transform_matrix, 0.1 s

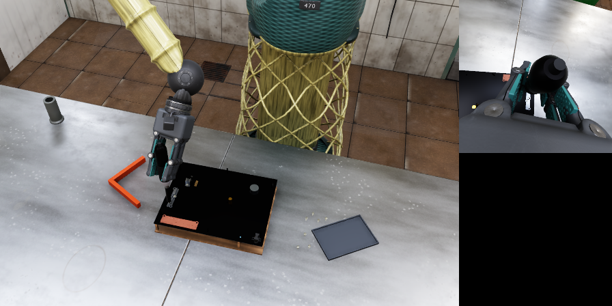R 734 -334 956, 62 -19 -76, -32 -95 -2, 29. Base. Camera 1410 -82 1762, -68 -9 -73, -13 99 0
matrix: 0.720 -0.315 0.618 0.734 -0.252 -0.949 -0.190 -0.334 0.647 -0.019 -0.763 0.956; gripper: 0.029
base: 0.000 0.000 0.000

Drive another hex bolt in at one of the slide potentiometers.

matrix: 0.720 -0.315 0.619 0.734 -0.252 -0.949 -0.190 -0.332 0.647 -0.019 -0.762 0.954; gripper: 0.000
